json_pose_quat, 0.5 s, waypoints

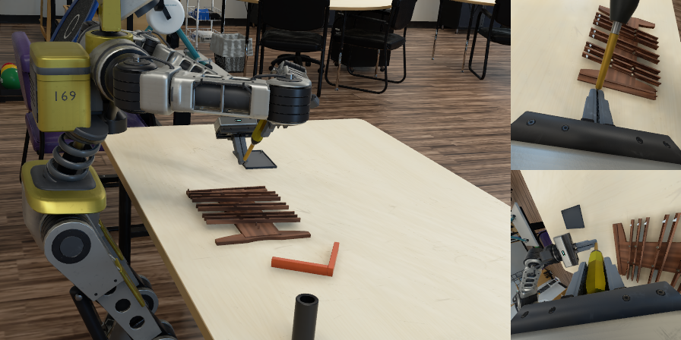R 431 11 961, 1 64 -77, -1 -77 -64, 31. L 428 131 830, 0 -68 -74, -100 0 1, 2. Base. Camera -263 -1587 1481, 37 86 -34, 93 -37 7
{"right": {"position": [0.431, 0.011, 0.961], "rotation": [0.341, -0.940, 0.005, -0.002], "gripper": 0.031}, "left": {"position": [0.428, 0.131, 0.830], "rotation": [0.258, 0.661, -0.657, 0.255], "gripper": 0.002}, "base": [0.000, 0.000, 0.000]}

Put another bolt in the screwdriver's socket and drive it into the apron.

{"right": {"position": [0.430, 0.013, 0.959], "rotation": [0.341, -0.940, 0.006, -0.003], "gripper": 0.021}, "left": {"position": [0.428, 0.128, 0.834], "rotation": [0.261, 0.657, -0.657, 0.261], "gripper": 0.000}}
